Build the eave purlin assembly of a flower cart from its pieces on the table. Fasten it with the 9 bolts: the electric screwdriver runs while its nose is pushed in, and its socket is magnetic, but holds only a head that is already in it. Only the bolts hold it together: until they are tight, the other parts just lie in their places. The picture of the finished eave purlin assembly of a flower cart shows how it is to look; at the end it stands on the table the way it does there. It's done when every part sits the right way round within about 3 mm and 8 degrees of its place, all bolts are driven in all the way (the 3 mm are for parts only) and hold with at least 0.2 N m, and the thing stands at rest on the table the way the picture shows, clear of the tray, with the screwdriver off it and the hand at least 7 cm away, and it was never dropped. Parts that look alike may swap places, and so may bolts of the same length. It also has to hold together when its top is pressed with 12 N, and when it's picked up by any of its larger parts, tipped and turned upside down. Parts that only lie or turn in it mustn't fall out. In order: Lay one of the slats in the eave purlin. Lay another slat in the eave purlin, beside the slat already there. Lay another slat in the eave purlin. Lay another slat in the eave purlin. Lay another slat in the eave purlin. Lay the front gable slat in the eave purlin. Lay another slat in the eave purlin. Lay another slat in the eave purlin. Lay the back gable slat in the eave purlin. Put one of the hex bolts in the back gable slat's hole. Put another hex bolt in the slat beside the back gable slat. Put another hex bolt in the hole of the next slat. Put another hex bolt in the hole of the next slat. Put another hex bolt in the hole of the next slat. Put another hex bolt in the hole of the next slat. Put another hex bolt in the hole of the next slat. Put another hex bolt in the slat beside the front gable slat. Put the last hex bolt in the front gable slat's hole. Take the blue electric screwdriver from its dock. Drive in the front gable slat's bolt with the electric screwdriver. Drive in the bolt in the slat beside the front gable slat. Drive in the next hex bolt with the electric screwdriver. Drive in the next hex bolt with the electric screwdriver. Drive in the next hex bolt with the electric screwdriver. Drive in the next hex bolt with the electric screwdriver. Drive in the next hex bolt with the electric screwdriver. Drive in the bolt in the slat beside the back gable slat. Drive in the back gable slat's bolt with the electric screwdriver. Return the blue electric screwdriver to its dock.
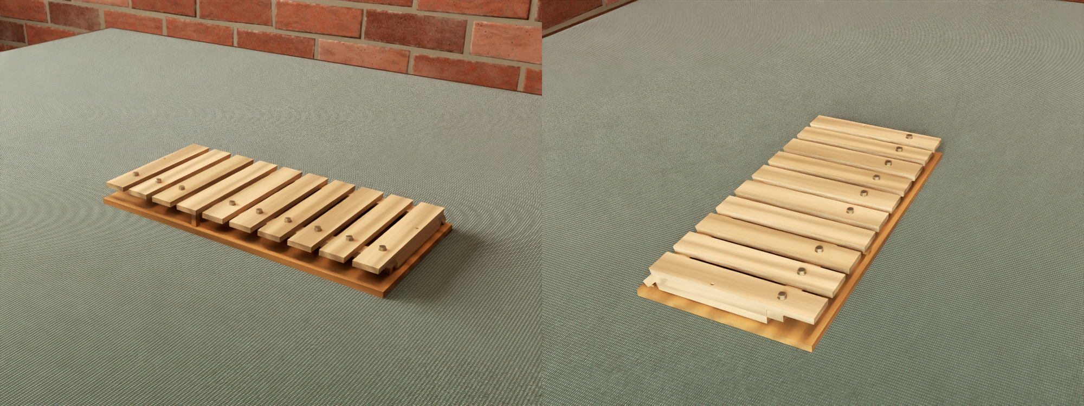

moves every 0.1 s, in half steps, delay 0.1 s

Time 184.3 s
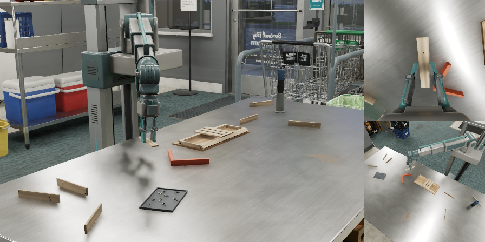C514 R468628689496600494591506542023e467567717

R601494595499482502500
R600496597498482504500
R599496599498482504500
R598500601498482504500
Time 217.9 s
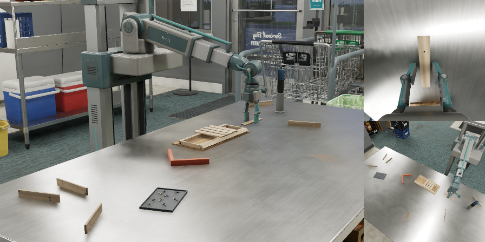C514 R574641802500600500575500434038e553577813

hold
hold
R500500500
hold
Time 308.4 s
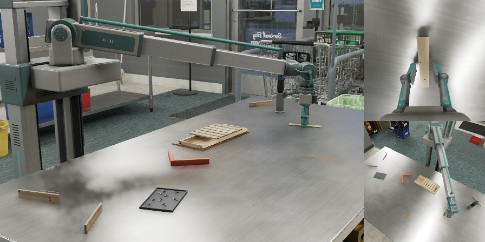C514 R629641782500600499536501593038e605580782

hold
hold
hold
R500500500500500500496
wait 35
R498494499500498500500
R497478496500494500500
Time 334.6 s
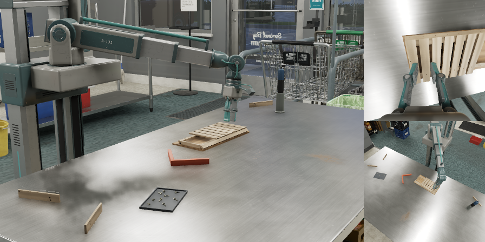C514 R545629761490599488435484426029e527568769

R431488376499516497500
R432490374499516497500
R433488372499516497500
R434486370499516497500
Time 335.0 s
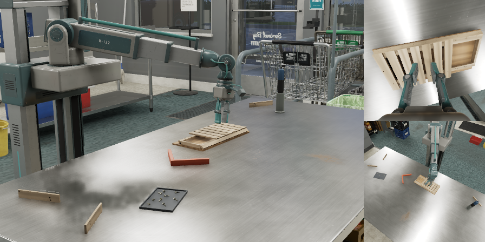C514 R535626741491599489428485432029e516565752

R434486370500518496505
R438486367500518496500
R439490366500518496500
R439492364499516497500
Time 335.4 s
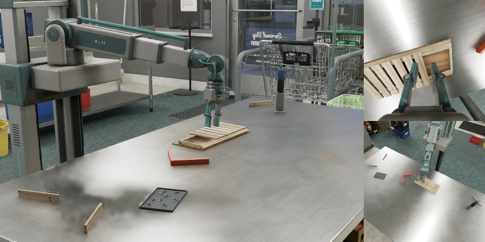C514 R524624720492599490422487439030e505563734

R436494367499516497500
R435494368499516497500
R436494371499516497500
R436496371499518497500
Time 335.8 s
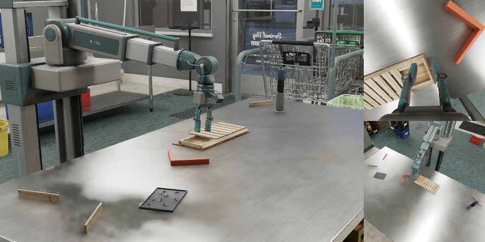C514 R514623699493599491416489447034e496562715

R436496371501518498500
R435500373501518498500
R433502372501516498500
R436504371499516497500
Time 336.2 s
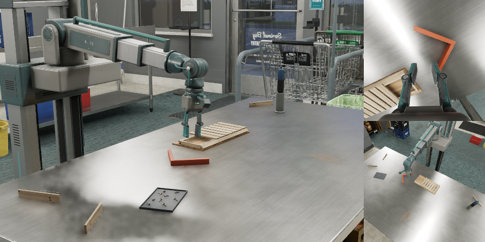C514 R504622678494600493411491455034e487561696

R436502371499516497500
R439500370499518497500
R439500370501518498500
R438500367501516498500
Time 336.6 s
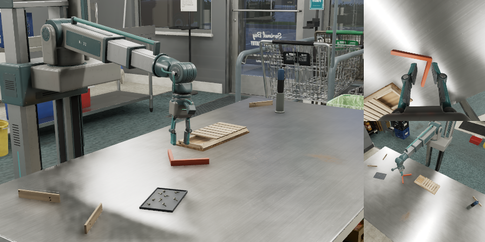C514 R494622657495600493407493464034e479562678

R435500368501516498500
R432498369499516497500
R432498374499518497500
R433498376499518497500
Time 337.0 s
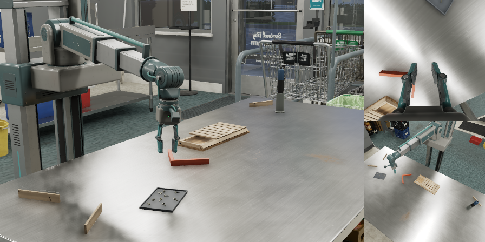C514 R483622636496600495404494472034e470562658

R436498376501518498500
R438498376501516498500
R442500376501516498500
R440500373501516498500
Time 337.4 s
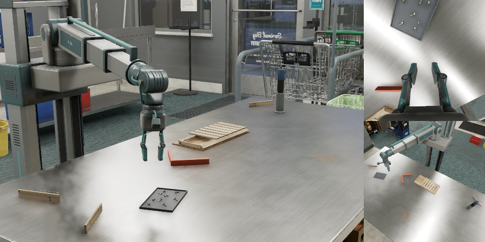C514 R473622616497600496402496482034e462562639

R435500368501518498500
R432500365501518498500
R431504362501518498500
R433506363501516498500
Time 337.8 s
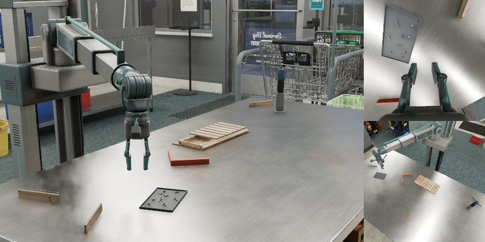C514 R463622595498600497400497491034e453562619

R433508367501516498500
R432508369501516498500
R434508370501518498500
R439508375501516498500
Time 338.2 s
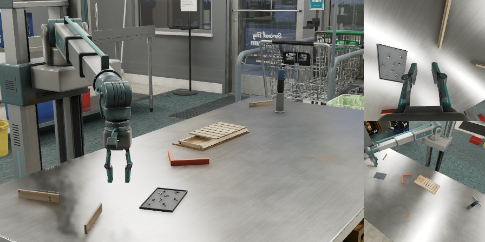C514 R452623573499600498400499500034e444563598

R441510383501516498500
R450512398501514498500
R459514415501512498500
R472516438
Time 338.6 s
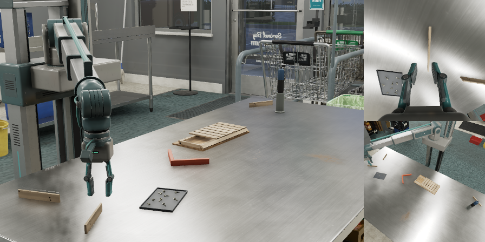C514 R442624554500600499400500510034e436565578

R483516461500504500500
R492512480
hold
hold
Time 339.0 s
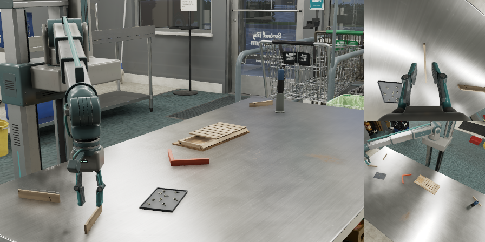C514 R439627546500600500401500513034e432567570

hold
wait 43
R501500503500500500483
R503504508
R503510517
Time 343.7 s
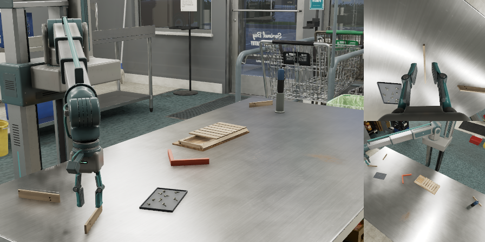C514 R438627546500600499401500513034e432567570

R503516521
R501522525
R501524525
R502528523
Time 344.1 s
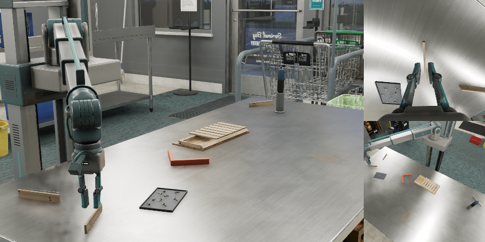C514 R439629549500600500401500513017e432569573

R503528517
R503530508
R505530504
R506530501
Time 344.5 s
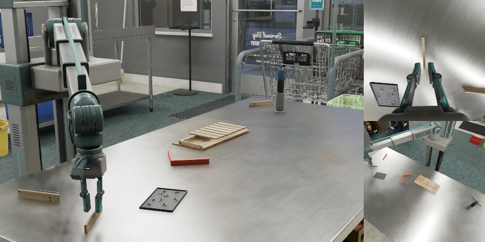C514 R439634552500600499401500513017e433573576

R509522500
R512512499
R512506499
R510502498
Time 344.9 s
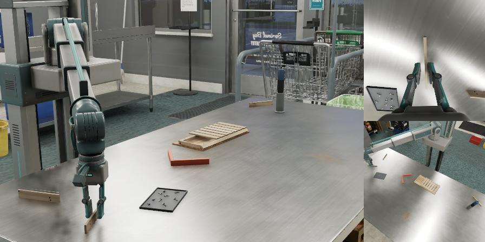C514 R440638552500600500401500513017e434576575

R507502499
R504504500
hold
R502504501500500500521
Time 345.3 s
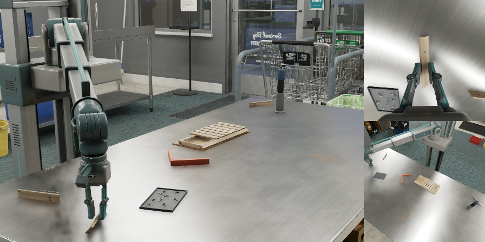C514 R442638551500600500401500513017e435577575

hold
hold
R500502500
hold
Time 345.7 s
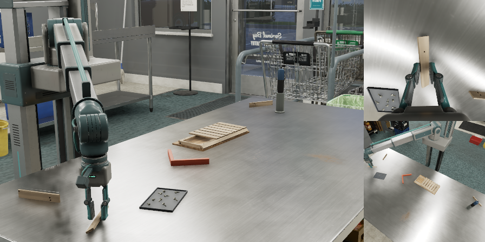C514 R442639552500600500401500513029e435577575

hold
hold
R500506500
R500510500
R503514499
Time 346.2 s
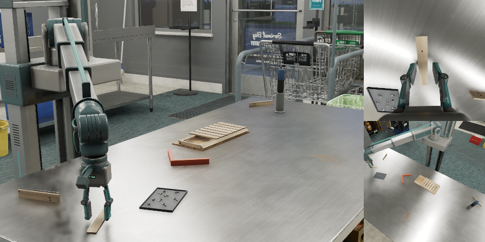C514 R442639552500600500401500513038e435578575

R504512500
hold
R503504499
R500502500
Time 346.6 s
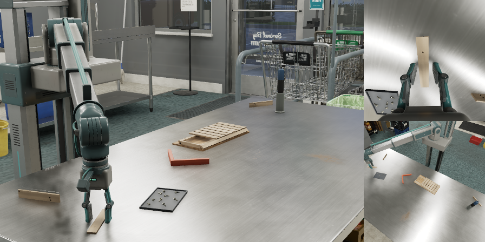C514 R442641552500600500401500513038e436579575

R500502500500500500482
hold
hold
hold
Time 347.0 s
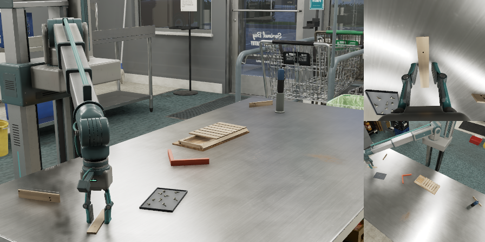C514 R443641552500600499401500513028e436580575

hold
hold
R500500500500500500496
hold
hold
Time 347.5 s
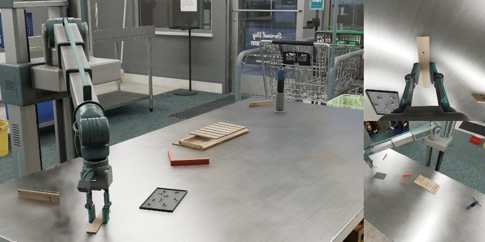C514 R443641552500600499401500513023e436579575

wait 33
R500496500
R502482505500502500500
R509466518500508500500
R523458549503518499500
R537458580503530499500
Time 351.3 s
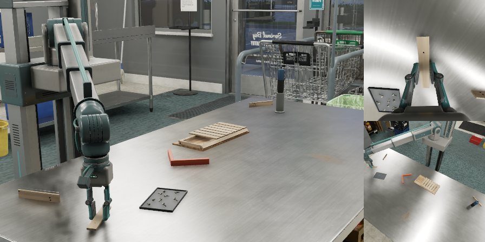C514 R443638553500600500401500515023e436578576

R546464607503538499500
R550470622503544499500
R551476629504546497500
R552480630505546498500
